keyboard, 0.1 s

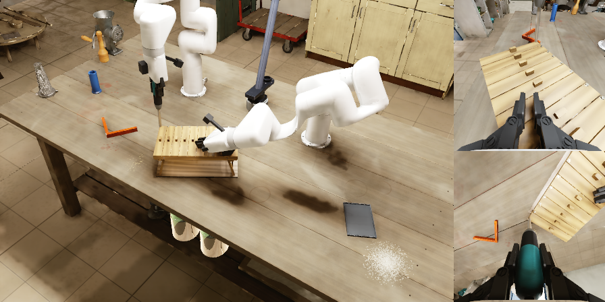R -255 834 1318, -3 100 0, 52 2 -85, 31. L -85 986 1188, -75 49 45, 51 0 86, 12. Camera 1126, 0 65 76, 100 0 0

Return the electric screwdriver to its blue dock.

R> x31
